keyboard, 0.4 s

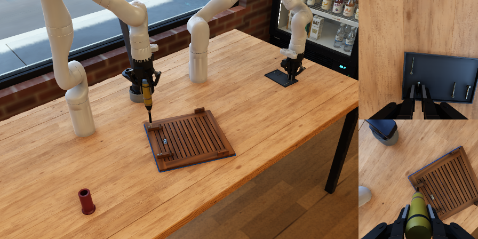R -161 782 1238, 2 100 1, 97 -2 -25, 33. L 535 982 1626, -1 100 2, -63 -3 78, 11. Camera 1770, -2 61 80, 100 4 0

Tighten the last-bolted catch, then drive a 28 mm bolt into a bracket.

R> f1 x10 L> f1 s1 x11
